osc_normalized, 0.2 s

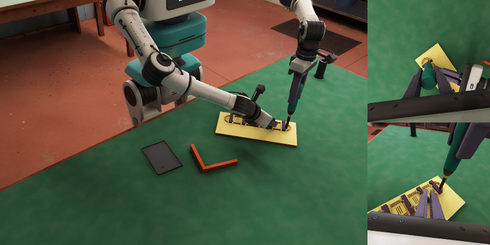R 516 132 42, 6 77 -64, 100 -8 0, 8. L 558 169 167, 0 0 -100, 17 -98 0, 35. Base. Camera 1063 -785 854, -59 50 -63, 63 77 1

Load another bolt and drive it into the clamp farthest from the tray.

[0.000, 0.000, 0.000, 0.000, 0.000, 0.000, 0.86, -0.001, 0.010, -0.004, 0.000, 0.000, 0.000, 0.62, 0.000, 0.000, 0.000]
